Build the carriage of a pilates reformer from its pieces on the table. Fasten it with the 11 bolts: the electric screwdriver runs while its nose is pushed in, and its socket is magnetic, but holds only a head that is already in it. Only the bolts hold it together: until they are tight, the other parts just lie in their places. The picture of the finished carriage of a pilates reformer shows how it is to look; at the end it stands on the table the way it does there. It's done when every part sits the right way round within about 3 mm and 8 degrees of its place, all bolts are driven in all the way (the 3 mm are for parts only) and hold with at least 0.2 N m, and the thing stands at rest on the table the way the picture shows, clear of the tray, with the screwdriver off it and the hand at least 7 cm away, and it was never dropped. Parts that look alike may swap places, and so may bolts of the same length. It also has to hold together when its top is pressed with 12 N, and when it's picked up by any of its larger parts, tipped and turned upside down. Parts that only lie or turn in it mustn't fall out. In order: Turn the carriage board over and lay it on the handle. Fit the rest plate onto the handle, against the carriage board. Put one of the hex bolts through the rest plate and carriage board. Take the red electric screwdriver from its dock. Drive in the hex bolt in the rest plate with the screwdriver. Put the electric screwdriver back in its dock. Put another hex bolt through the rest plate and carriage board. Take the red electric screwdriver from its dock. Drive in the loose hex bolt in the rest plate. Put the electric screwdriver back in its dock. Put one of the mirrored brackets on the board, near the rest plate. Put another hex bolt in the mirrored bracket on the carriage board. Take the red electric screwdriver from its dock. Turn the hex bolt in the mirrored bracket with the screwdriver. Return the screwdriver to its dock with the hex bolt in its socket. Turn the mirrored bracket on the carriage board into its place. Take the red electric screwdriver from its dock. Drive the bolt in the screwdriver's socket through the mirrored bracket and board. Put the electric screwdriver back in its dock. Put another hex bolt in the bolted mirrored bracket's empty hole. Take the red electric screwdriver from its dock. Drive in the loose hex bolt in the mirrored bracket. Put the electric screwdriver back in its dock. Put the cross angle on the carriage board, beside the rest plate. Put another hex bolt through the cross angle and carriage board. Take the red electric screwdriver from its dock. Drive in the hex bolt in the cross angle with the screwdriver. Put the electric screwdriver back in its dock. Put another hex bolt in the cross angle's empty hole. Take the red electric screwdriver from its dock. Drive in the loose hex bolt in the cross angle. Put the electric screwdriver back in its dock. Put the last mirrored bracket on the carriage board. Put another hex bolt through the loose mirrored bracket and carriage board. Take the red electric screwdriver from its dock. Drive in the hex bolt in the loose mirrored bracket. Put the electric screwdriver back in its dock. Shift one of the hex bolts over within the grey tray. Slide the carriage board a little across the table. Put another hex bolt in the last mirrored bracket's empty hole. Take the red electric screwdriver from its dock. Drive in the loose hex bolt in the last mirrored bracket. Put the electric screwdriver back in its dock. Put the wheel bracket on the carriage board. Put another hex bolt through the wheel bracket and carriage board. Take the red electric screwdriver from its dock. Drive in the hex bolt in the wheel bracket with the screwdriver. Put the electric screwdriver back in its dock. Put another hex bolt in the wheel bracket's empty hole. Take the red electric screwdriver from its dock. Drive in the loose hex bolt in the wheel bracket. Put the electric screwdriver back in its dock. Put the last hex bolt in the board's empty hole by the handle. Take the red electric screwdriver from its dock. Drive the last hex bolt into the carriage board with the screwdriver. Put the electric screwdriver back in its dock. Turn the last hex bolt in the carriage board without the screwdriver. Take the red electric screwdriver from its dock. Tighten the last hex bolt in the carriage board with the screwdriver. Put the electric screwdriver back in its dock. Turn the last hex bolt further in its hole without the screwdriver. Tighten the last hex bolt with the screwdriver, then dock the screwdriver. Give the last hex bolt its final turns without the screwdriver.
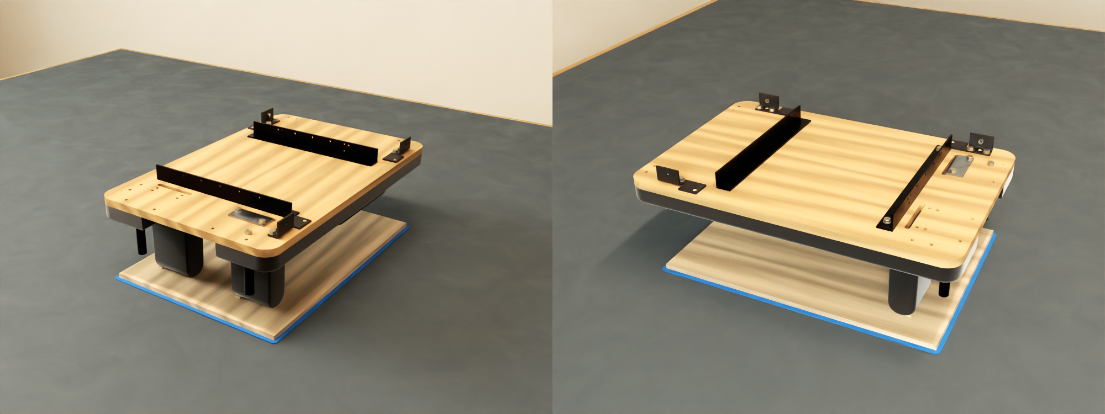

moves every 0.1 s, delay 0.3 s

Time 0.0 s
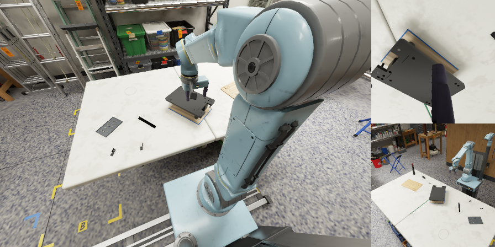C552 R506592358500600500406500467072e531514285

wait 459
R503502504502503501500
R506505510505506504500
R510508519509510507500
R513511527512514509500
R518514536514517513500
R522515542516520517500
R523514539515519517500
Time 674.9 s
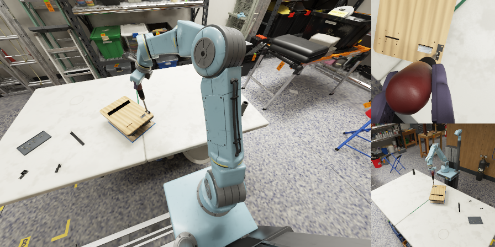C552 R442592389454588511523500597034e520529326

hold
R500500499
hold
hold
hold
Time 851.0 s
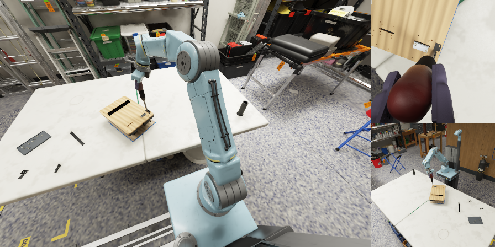C552 R439598396461592496512509599034e509539337

hold
hold
hold
hold
hold
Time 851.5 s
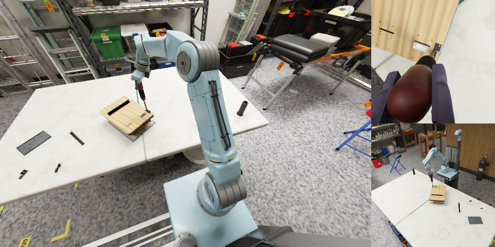C552 R439598396461592496512509599034e509539337

hold
hold
hold
hold
hold
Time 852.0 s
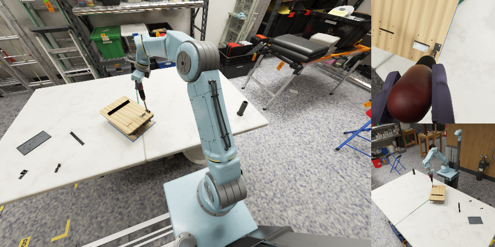C552 R439598396461592496512509599034e509539337

hold
hold
hold
hold
hold
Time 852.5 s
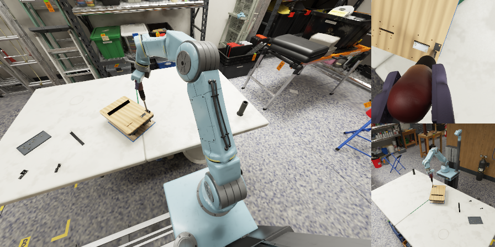C552 R439598396462592496512509599034e509539337

hold
R494510501
R495510500500501501500
R497509499500501502500
R497508499500501503500
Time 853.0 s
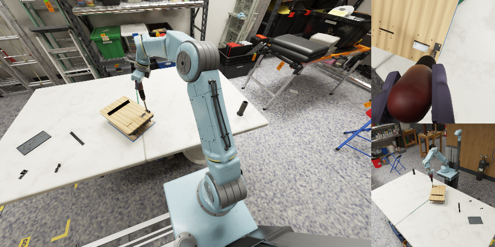C552 R439598396462592496512509599034e509539337

R498507499501501503500
R499507498501501504500
R500506497501500504500
R501506497502500504500
R502505498502500505500
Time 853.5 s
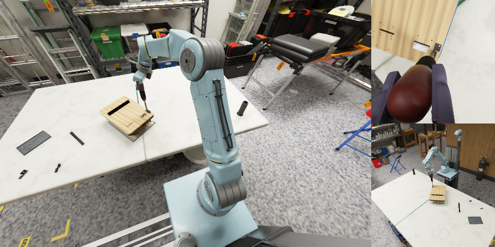C552 R441598395458591498512508599034e512537335

R503505499501500505500
R502505499501500505500
R500503499
R499501500
R499499501
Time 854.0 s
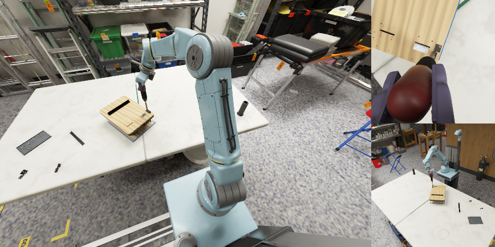C552 R443598394453588501512506599034e516534333

R499498501
R500498500
R500497500
R500497500
hold
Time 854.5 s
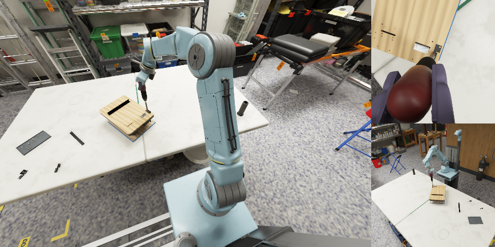C552 R443597394452588501512505599034e518534332

hold
hold
hold
hold
hold
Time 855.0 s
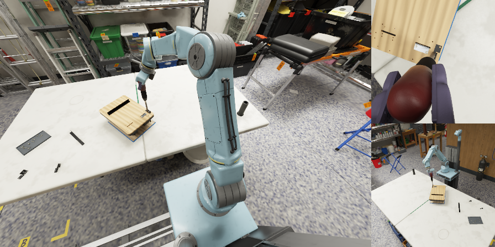C552 R444597394452588501512505599034e518533331

hold
hold
hold
hold
hold
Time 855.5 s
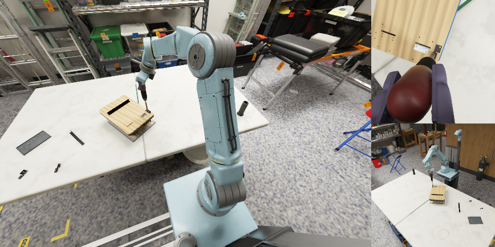C552 R444597394452588501512505599034e518533331

hold
hold
hold
hold
hold
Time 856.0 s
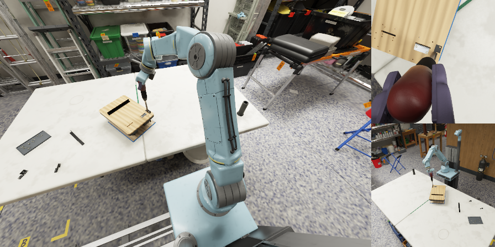C552 R444597394452588501512505599034e518533331

hold
hold
hold
hold
hold
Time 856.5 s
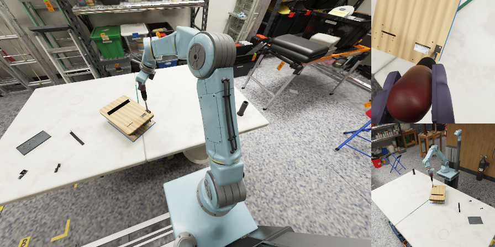C552 R443597394452588501512505599034e518533331

hold
hold
hold
hold
hold
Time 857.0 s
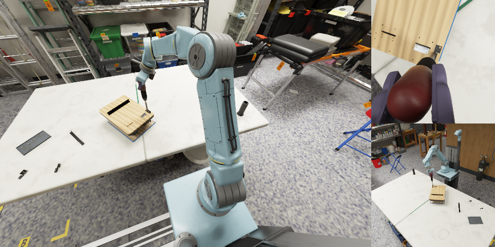C552 R444597394452587501512505599034e518533331

hold
hold
hold
hold
hold
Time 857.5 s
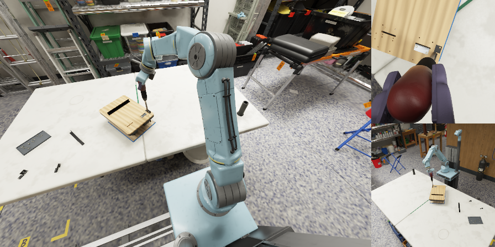C552 R443597394452587501512505599034e518533331

hold
hold
hold
hold
hold
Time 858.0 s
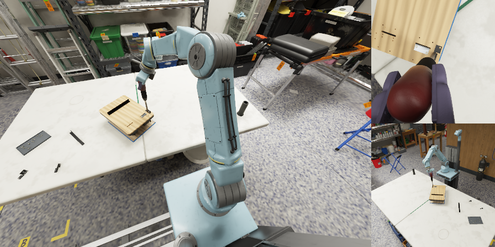C552 R443597394451587501512505599034e518533331

hold
hold
hold
hold
hold
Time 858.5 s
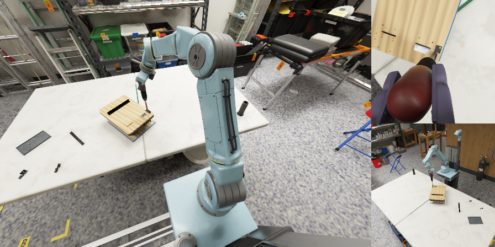C552 R443597394451587501512505599034e518533331

hold
hold
hold
hold
hold
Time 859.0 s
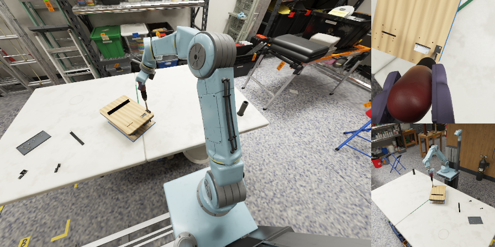C552 R444597394451587501512505599034e518533331

hold
hold
hold
hold
hold
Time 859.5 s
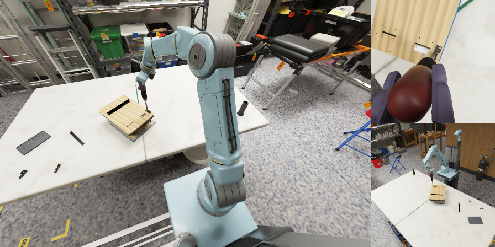C552 R444597394451587501512506599034e518533331

hold
R501500500e504501502
R500501500500500501514
R500502500500500501513
R500501500
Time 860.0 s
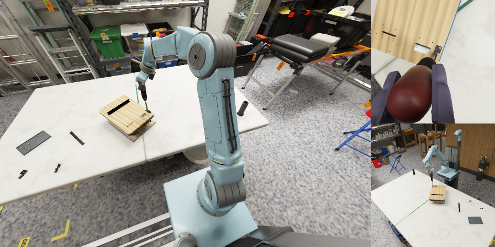C552 R443597394451587501512505599034e518533331

hold
hold
R500500501
R500500502
R500500503
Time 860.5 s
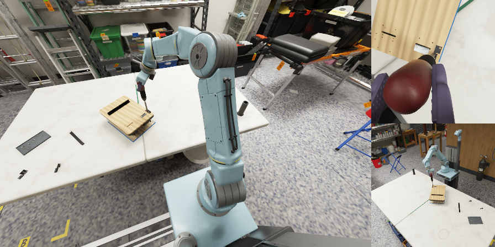C552 R443597394451587501512505599047e519534332

R500500502
hold
hold
hold
hold
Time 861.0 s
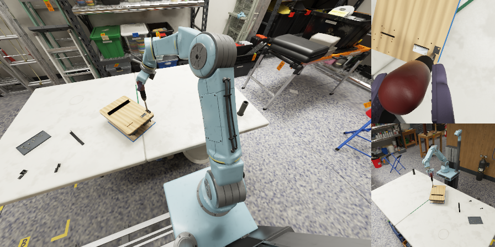C552 R443597395451587501512505599047e519534333

hold
hold
hold
hold
hold
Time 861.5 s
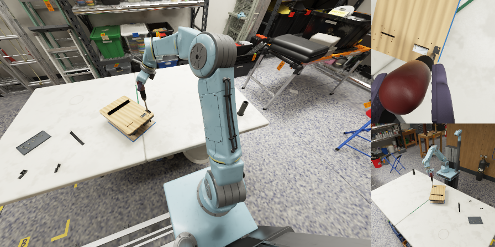C552 R443597395451587501512505599047e519534333

hold
hold
hold
hold
hold
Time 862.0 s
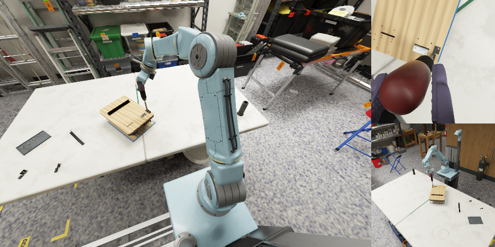C552 R443597395451587501512505599047e519534333

hold
hold
hold
hold
hold
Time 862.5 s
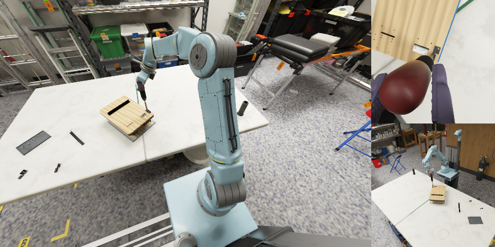C552 R443597395451587501512505599047e519534333

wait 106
R500500500500501498500
R501500501499503497500
R501501500498505495500
R501501500497507493500
R501501500497508491500
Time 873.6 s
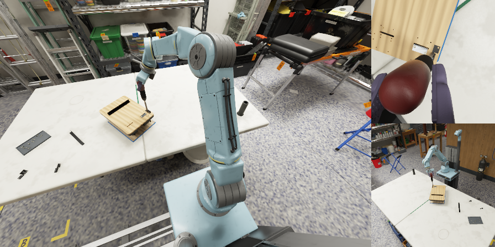C552 R444597395452588502513505599047e518534333

R503501500496510490500
R503501500496511489500
R503501499496511489500
R503501499495511488500
R503501499495511488500
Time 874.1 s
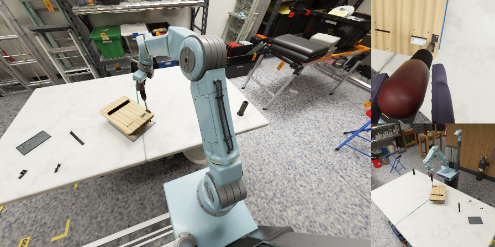C552 R445597395466594502530509595047e512535331

R502501499496511489500
R502500498496510490500
R502500498496509491500
R502501499497507492500
R502500499498505494500
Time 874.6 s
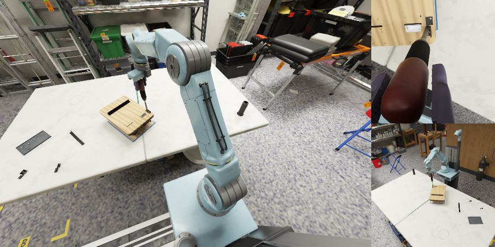C552 R446598394487599498550508586047e503538331

R501500500499503497500
hold
hold
hold
hold
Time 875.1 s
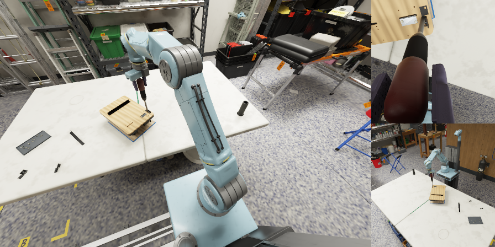C552 R447598394497600495560506580047e498541332

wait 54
R500501499
R499503499
R499504499
R500504499
R500503499
R500503499
R499503499
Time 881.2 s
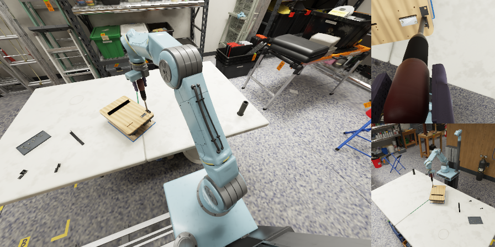C552 R447599394497600495559506580047e498541332

R500502500
R500501500
R500501500
R499501500
R500501500
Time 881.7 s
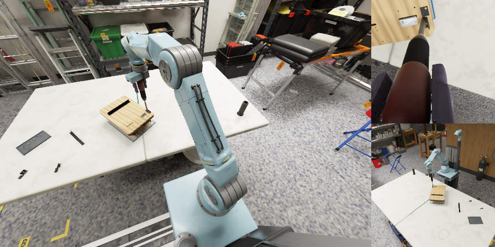C552 R447600393497600495559506580047e498541332

R500502499
hold
R499502500
R499502500
R500500500
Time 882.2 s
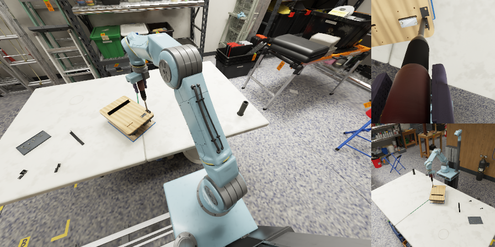C552 R447601393497600495559506580047e498541332

hold
hold
hold
hold
hold
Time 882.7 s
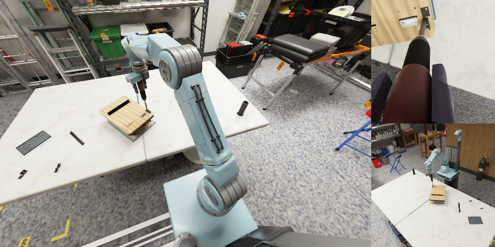C552 R446601393497600495559506580047e498541332

hold
hold
hold
hold
hold
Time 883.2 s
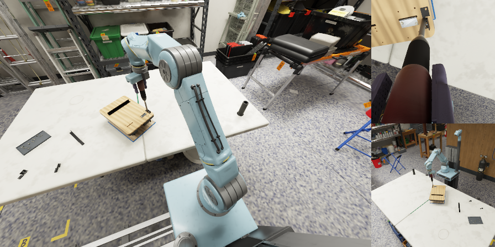C552 R446601393497600495559506580047e498541332

hold
hold
hold
hold
hold
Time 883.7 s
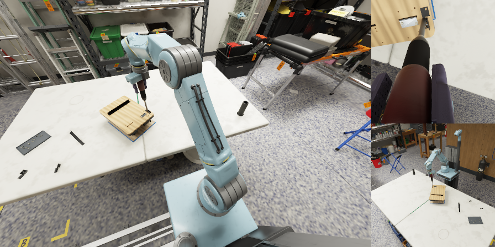C552 R446601393497600495559506580047e498541332

hold
hold
R499500499
R499499499
hold
